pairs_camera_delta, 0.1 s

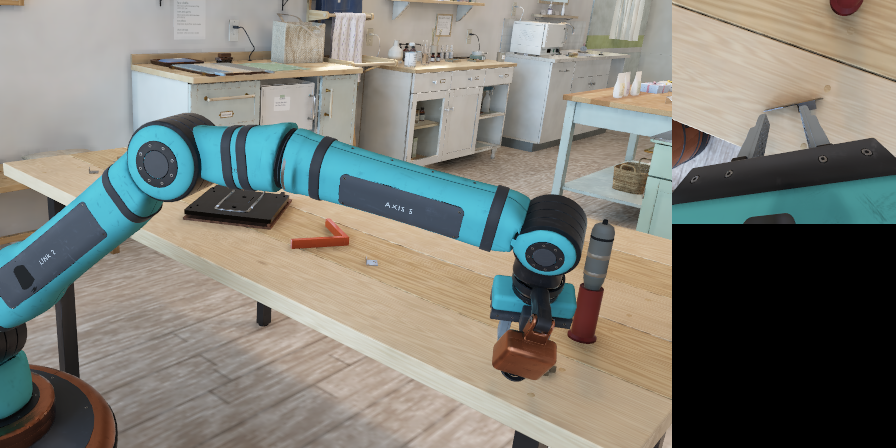R 278 182 1036, 0 75 66, 98 11 -13, 43. Base. Camera 1297, 7 -94 -32

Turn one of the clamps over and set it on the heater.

position x=+24 y=+0 z=-4 rotation rx=+3.6 ry=-0.1 rz=-0.5
